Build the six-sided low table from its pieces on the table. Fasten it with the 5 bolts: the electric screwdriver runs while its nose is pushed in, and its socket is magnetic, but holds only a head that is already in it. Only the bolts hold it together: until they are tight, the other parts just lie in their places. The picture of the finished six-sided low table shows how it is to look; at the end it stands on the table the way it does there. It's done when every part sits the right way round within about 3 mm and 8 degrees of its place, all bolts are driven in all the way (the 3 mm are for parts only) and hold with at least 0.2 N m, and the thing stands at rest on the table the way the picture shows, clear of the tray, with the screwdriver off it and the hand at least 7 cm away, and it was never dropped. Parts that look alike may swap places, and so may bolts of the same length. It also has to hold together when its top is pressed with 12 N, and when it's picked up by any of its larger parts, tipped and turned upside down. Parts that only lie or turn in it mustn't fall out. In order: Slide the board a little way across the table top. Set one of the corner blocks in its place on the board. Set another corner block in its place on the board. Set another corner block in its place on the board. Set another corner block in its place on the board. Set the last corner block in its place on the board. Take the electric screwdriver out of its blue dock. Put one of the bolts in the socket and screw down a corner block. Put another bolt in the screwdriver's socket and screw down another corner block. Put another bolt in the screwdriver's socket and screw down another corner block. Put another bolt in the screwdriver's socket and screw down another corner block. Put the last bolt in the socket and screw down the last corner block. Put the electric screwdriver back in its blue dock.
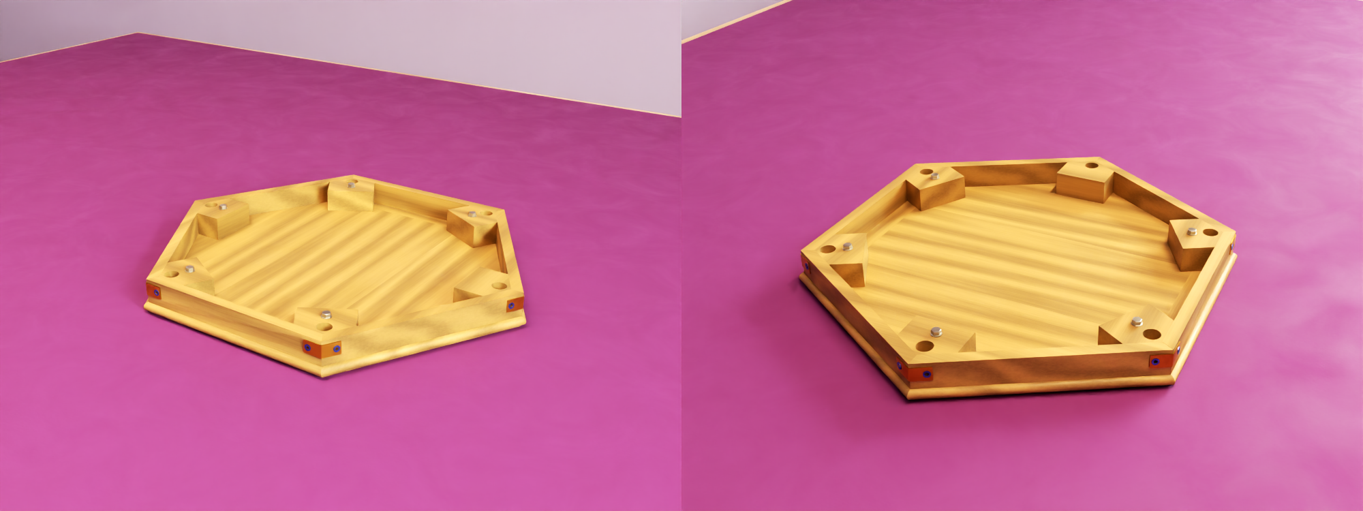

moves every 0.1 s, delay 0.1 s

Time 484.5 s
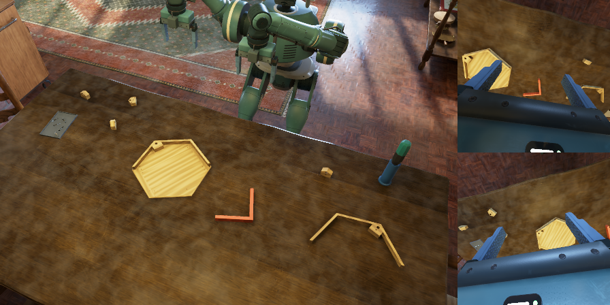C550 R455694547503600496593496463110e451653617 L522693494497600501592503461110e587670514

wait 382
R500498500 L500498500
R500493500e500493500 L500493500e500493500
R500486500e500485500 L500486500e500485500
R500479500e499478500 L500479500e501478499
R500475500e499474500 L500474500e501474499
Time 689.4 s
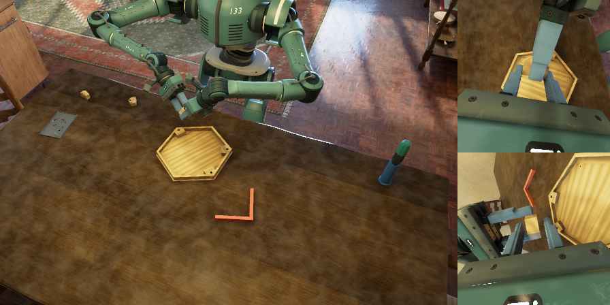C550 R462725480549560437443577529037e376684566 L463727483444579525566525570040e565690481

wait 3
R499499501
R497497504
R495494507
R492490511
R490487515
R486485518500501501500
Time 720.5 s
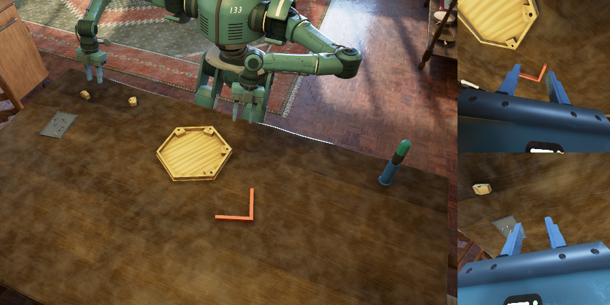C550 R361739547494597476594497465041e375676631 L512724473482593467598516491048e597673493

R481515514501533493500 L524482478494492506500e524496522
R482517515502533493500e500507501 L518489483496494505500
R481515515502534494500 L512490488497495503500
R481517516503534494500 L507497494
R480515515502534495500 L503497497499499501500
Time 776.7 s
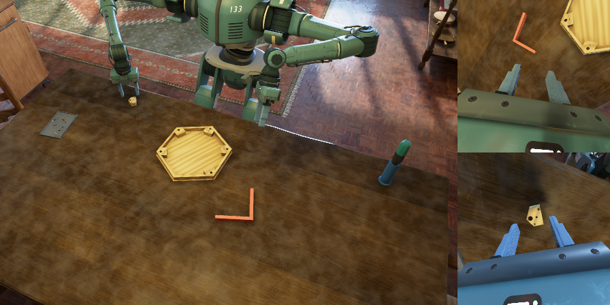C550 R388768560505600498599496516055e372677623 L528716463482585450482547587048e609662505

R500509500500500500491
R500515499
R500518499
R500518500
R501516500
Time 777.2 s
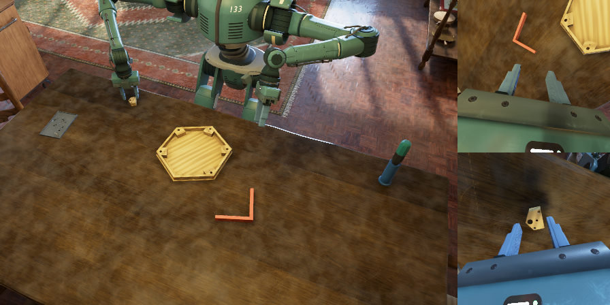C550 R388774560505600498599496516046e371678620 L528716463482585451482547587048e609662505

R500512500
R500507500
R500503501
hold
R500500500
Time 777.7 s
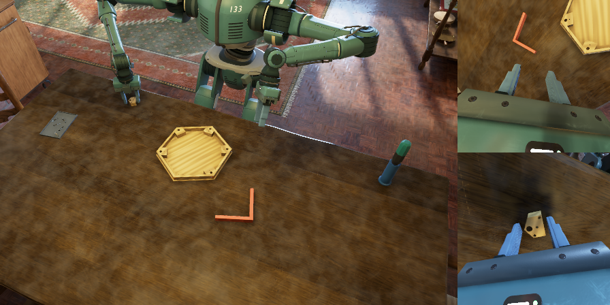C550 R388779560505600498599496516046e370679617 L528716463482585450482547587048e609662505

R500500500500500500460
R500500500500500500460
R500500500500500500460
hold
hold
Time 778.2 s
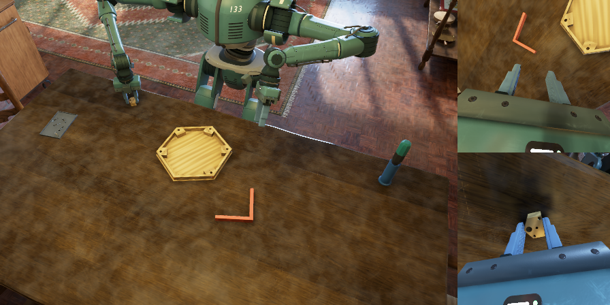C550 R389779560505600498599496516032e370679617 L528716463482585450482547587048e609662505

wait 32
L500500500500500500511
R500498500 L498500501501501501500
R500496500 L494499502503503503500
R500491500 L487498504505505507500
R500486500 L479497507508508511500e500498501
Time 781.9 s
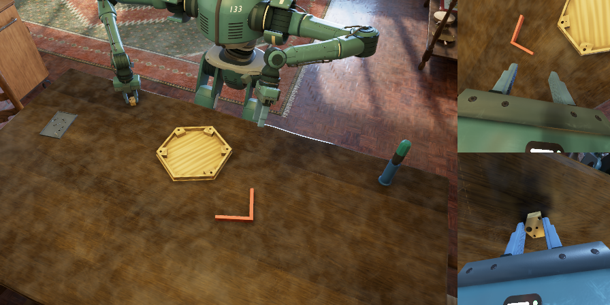C550 R388778560505600498599496516032e370679618 L527716463480586452483545588059e609662505

R503480498499500499500 L471497511511511514500
R507476496498501498500 L465495514514514518500
R514475492497503496500 L460496517516516520500
R522475487496505493500 L459495518516517522500
R531477482495507490500 L458496518516517523500
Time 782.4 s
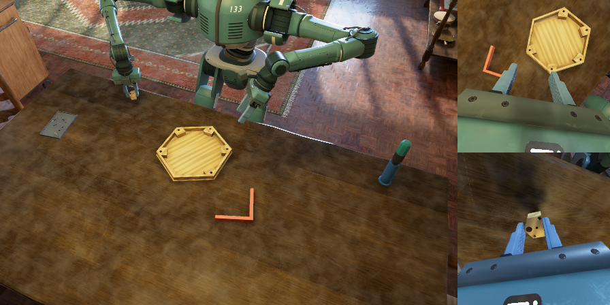C550 R391768559507600495599493515032e371677623 L511714469450584477493522597059e608663504

R537478478493509488500 L459496517516517523500
R542478475491510487500 L459498516517517523500
R543479474491510485500 L460500516517517523500
R543479474492510484500 L462501517516516523500
R543478473492511483500e496498486 L463502517516516523500
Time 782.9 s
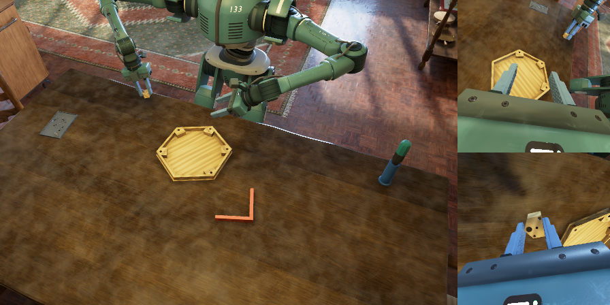C550 R412757547526595480596474501032e371677620 L488713478420557519520495598059e600671496

R543478472492511481500 L464503516516516523500
R541477470492511480500 L465503516515515523500
R538476469492511478500 L466504517513513520500
R536474469492511476500e497501483 L468503517511510516500e463531491
R534474468493511473500 L471502517508507511500
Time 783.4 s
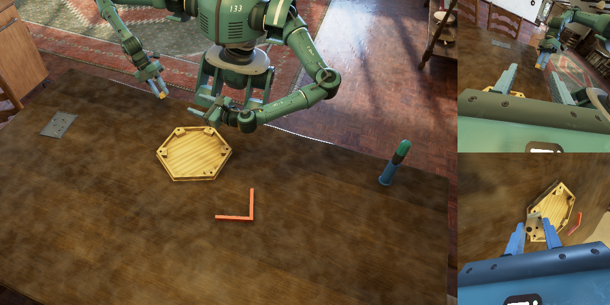C550 R437743530552575459578439488032e369677612 L467715488417510554552484584059e582691487

R530473467493511472500 L475501516505504506500
R524474469494510471500 L480500515502502503500
R518475471495509471500 L484501513
R512477473495507472500 L489500509
R508479474496506472500 L492501506
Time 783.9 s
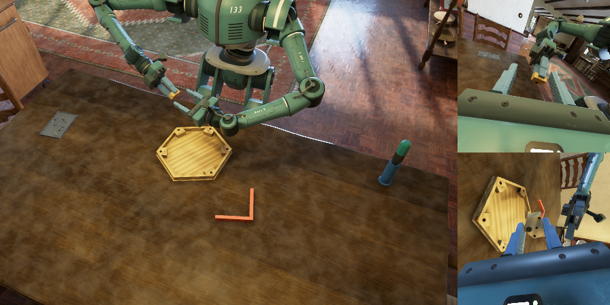C550 R452728513573538443536408485032e368681604 L456715496419500559558484580059e570699485

R504480476496505473500 L495501504
R501482479497504475500e511545501
R499485483497503479500
R498490488498502485500e512531502
R499493493499501491500
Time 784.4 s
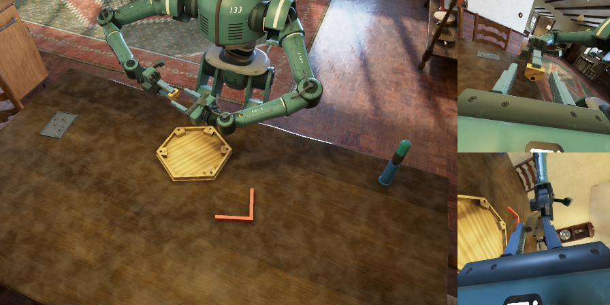C550 R453718503577504437496401488032e372701602 L454715497419500559558484580059e568699485

R500497497500501496500
hold
R500500500
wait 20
L499500501
L497500502500500501500
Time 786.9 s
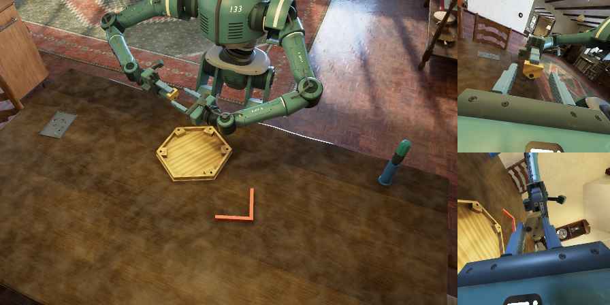C550 R453716501576498436488401489032e375705603 L454715497419500559558484580059e568699485

L495500504500500501494
L492500507500500501500
L489500509
L488500509
L490500508
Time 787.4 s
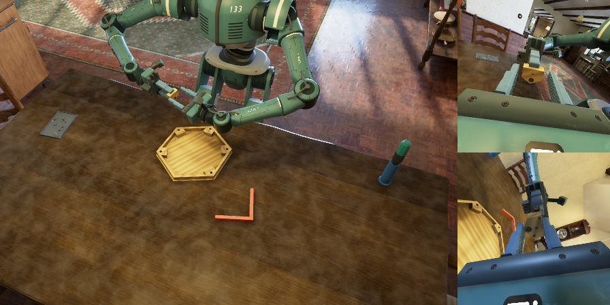C550 R453716501576498436488401489032e375705603 L450715500419499559558485580053e566700485

L492500507
L494500505
hold
L499500501
L500500500500500500460
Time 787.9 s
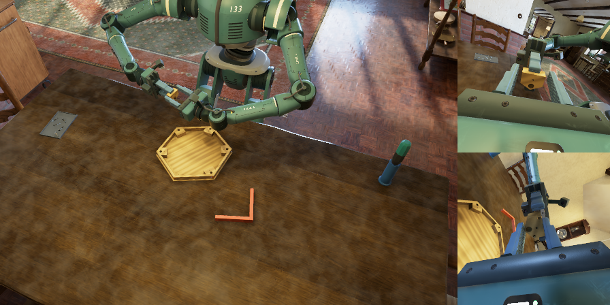C550 R453716501576498436488401489032e375705603 L447715503419499559558485580053e563701485

L500500500500500500460
L500500500500500500460
L499500500500500501460
hold
hold
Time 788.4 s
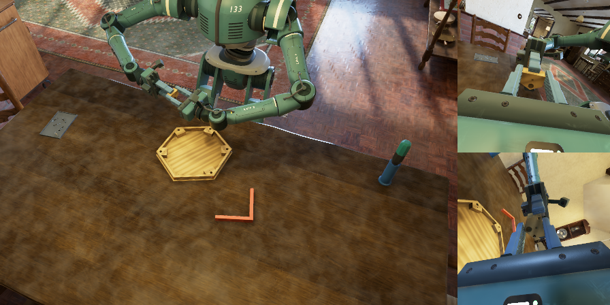C550 R453716501576498435488401489032e375705602 L447715503419499559559485580039e563701485

L500499500
hold
hold
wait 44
R500500500500500499518
hold
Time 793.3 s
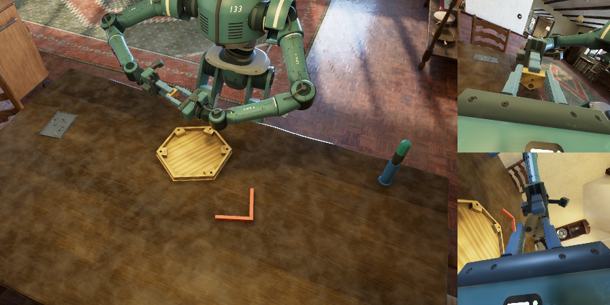C550 R453716501576498436488401489034e375705603 L447715503419499559559485580039e563701485

hold
hold
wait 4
R498500501e501503503
R495500505
R490500508e501502513
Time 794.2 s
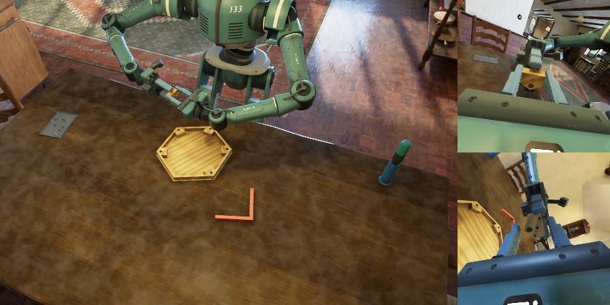C550 R453716501576497435487401489050e375706603 L447715503419498559559485580039e563701485

R485500512e502501518
R480500516e503500523
R477499517499500502500
R476499517498501505500e500489524
R477498514496502511500e499485522 L500502498497500499500
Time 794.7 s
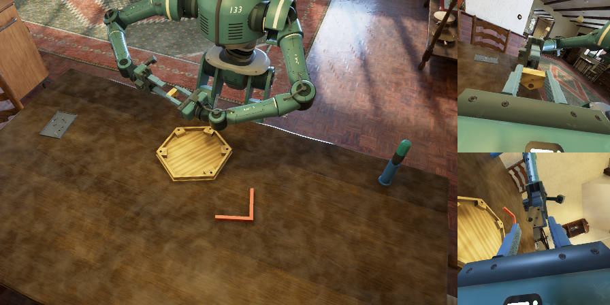C550 R445716507576497435488401489050e375705613 L447715503419498559559485580039e563702485

R480497510495503516500e498482519 L500504496493500499500
R481495506494504523500e497477515 L500508492487501498500
R482495503492504528500 L500512488481502497500
R483494500492503531500 L501515484475504496500
R483494499492502533500 L501518480470505496500e491471491
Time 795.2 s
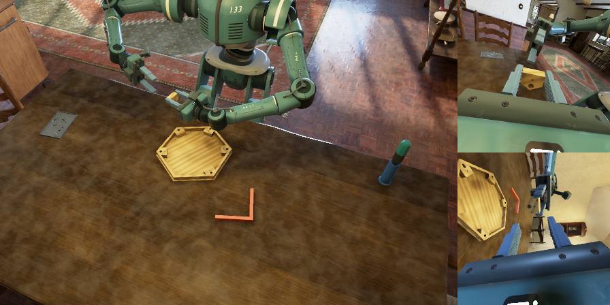C550 R433715512570516431521402499050e374694622 L447718500420511559559497580039e562697483

R482494500493501534500 L501520477467507495500
R482495501495499534500 L502521476467508494500
R483496501496497534500 L502522476468511494500
R483498501497496534500 L502524475468513494500
R482500501499494534500 L503525476469514493500
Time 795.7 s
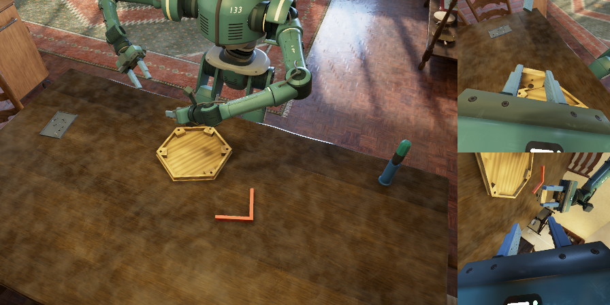C550 R423715512552545427573432510050e372679623 L448729487431550552571533562039e555684479

R481500501501493534500 L503525477470516491500
R480500501502492533500 L503526476472517490500
R480502502503491533500 L503527475473519490500
R481503502505489533500 L504529474474520489500
R482503503507488532500 L504529474475521488500e464492507
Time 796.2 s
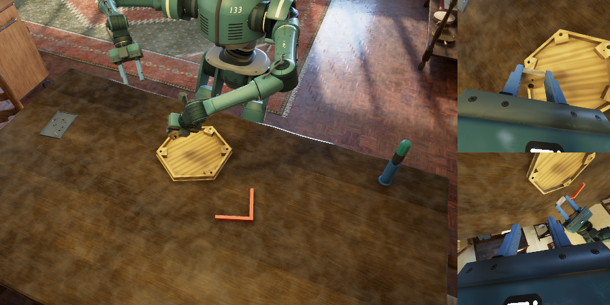C550 R413715513529567432596479520050e371685618 L450741474452579537588543522039e542676479

R482503503509488531500e499516471 L504529475478522486500
R482504504511488530500 L505530476479523485500
R484506503511489526500 L504532478482521486500
R486502502509490522500e498501479 L503528481486518488500
R490502503507493516500 L502526487490513491500e475512512
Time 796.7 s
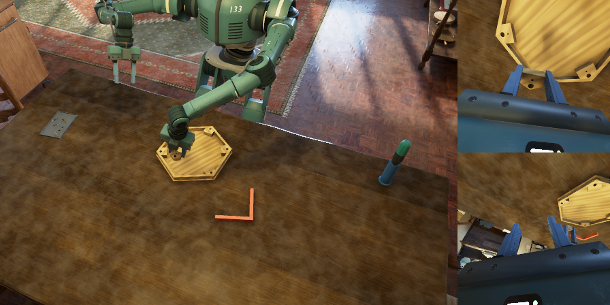C550 R401717515499584446587527542050e370692604 L452755460483598513594520471039e524677484

R493501502505495510500 L501523491493508494500
R496501501503497505500 L500516494496504497500
R499501501502499502500 L501512498
R500500500 L501506500
L501502500500500500500
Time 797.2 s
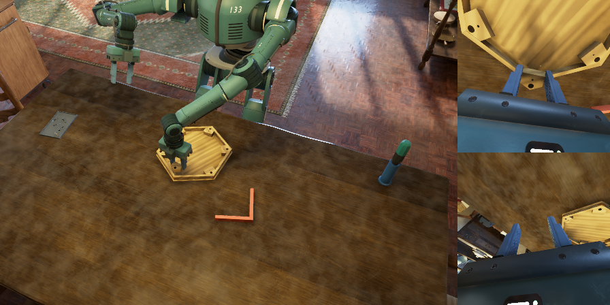C550 R396717516486588454575540553050e370692600 L452766455497600502588504453039e515682488

hold
L500500500
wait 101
L500501500
L500502500
L500505500
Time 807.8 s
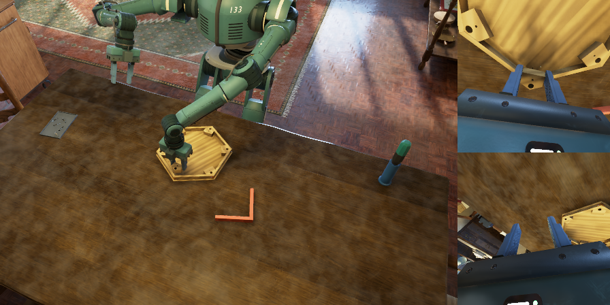C550 R396717516486588454575540553050e370692600 L452767455497600502588504453039e515683488

L500508500
L500511500
L500511500
L500510500
L499507499
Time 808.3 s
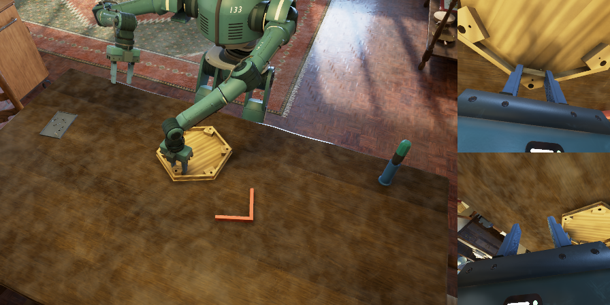C550 R396717516486588454575540553050e370692600 L453771454497600502588504453039e514686489

L499505498
L499503498
L499503499
L499502499
L500503499
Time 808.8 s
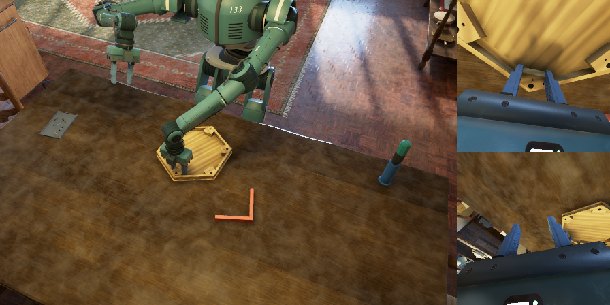C550 R396717516486588454575540553050e370692600 L452774454497600502588504453039e513689491

L500503499
L500503500
hold
hold
hold
hold
hold
hold
hold
hold
hold
hold
hold
hold
hold
hold
hold
hold
hold
hold
hold
hold
hold
hold
hold
hold
hold
hold
hold
hold
hold
hold
hold
hold
hold
hold
hold
hold
hold
hold
hold
hold
hold
hold
hold
hold
hold
hold
L500501500
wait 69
L500501500500500500514
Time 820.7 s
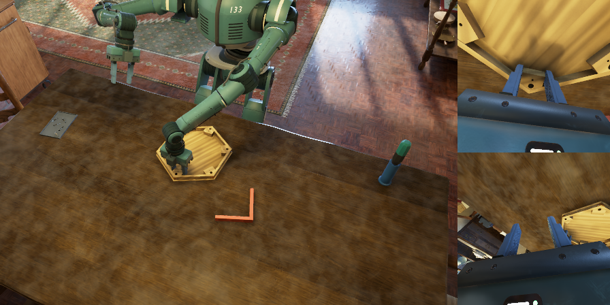C550 R396717516486588454575540553050e370692600 L452775454497600502588504453039e512689491

L500501500500500500508
hold
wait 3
L499499499
L499495500
L500489500
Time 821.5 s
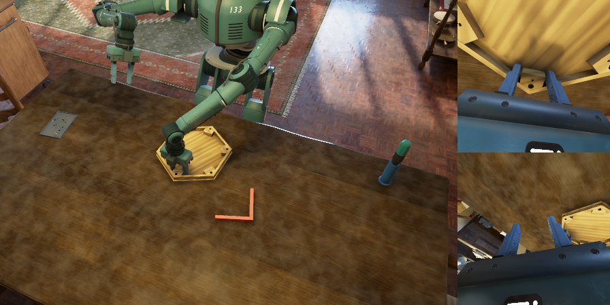C550 R396717516486588454575540553050e370692600 L452775454497600502588504453047e512690491

L501483500
L504478500500499500513
L509475499500496500500
L517474498500492500500
L527476498500488500500
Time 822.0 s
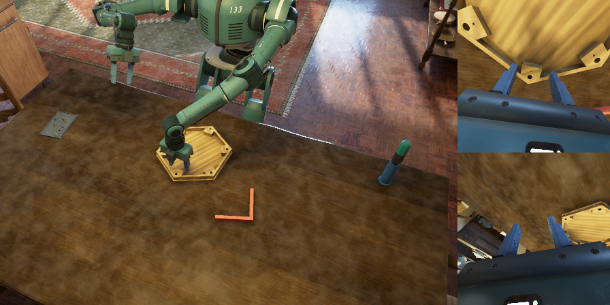C550 R396717516486588454575540553050e370692600 L454766454497600501589504455060e517682487

L536479499501485500500
L544482498501481500500e543471487
L548484498500478500500
L550484498500477500500
L551484498501477500500
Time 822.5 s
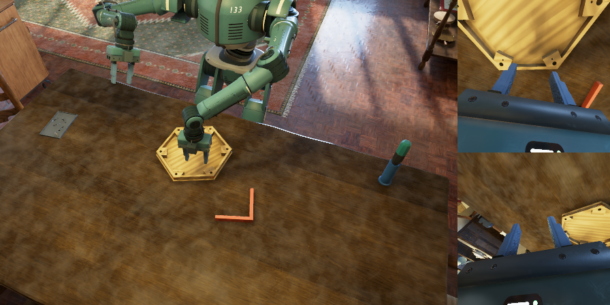C550 R396717516486588454575540553050e370692600 L473755453496600500598504483060e537667480

L551485498501478500500
L551486498501478499500e549490502
L551486498501477499500
L550486498500478499500
L550486498500478500500e550499512
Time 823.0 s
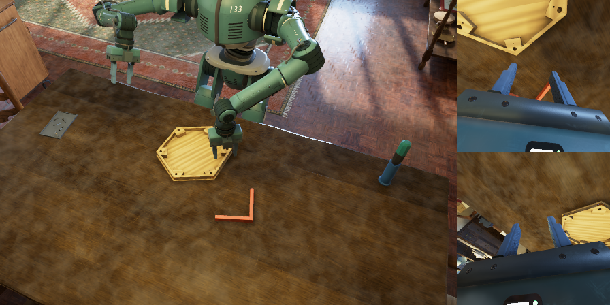C550 R396717516486588454575540553050e370691600 L498748452496600499598504520060e563660481

L550485498500478500500
L552487498501477499500
L550487498501477499500e545507519
L550488498501478500500
L551489498500478500500
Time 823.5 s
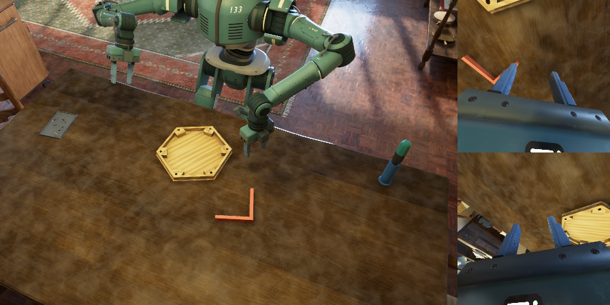C550 R396717516486588454575540553050e370692600 L528740452497600498580504560060e588660489

L551488497500478499500
L551488498500477499500
L552488497500477499500
L552489498500477500500
L552489497500477500500
